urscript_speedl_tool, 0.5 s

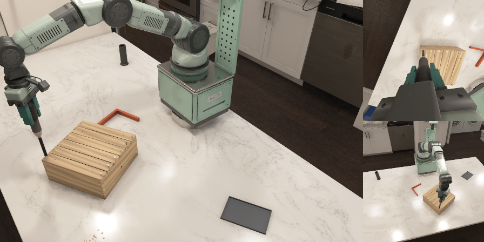R -474 634 823, 1 100 -1, 16 0 99, 34. Camera 913, 0 62 78, 100 0 0

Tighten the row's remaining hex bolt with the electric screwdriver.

speedl(in_tool([0.000, 0.000, 0.001, 0.00, 0.00, 0.00]), a=5)
rq_move(255)
